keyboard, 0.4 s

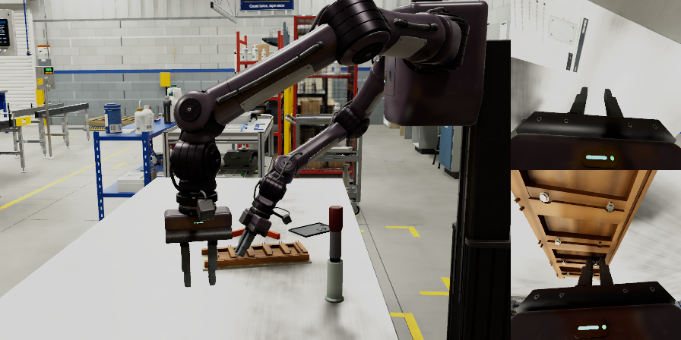R -49 535 1530, -47 87 -15, 37 4 -93, 11. L -100 360 891, 0 100 0, -98 0 -18, 31. Base. Camera 1336, 0 19 98, 100 1 0

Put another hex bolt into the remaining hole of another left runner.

R> r9 w2
